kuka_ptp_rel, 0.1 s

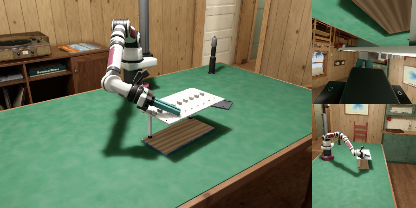R joints 38 65 62 46 89 29, 559 -152 148, 59 71 -39, -77 64 0, 6. Camera 1231 -710 570, -75 52 -41, 57 82 0

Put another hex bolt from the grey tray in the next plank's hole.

PTP_REL {A1 -0.04, A2 -0.12, A3 0.02, A4 -0.15, A5 -0.18, A6 0.25}
GRIP(0.2)
